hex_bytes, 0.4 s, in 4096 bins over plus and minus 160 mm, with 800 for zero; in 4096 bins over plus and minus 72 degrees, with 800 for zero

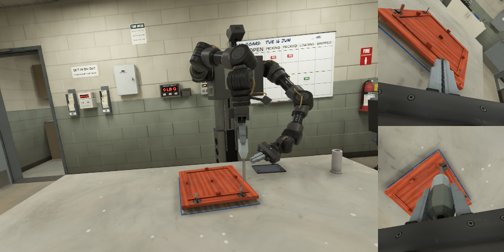R 183 167 634, 0 100 0, -27 0 -96, 34. L 288 336 834, -93 22 -31, -37 -42 83, 2. Base. Camera 428, -1 16 99, 100 9 0

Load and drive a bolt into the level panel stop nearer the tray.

800800800800800800C7F85D7DD8407C68BBA4DF93800800800
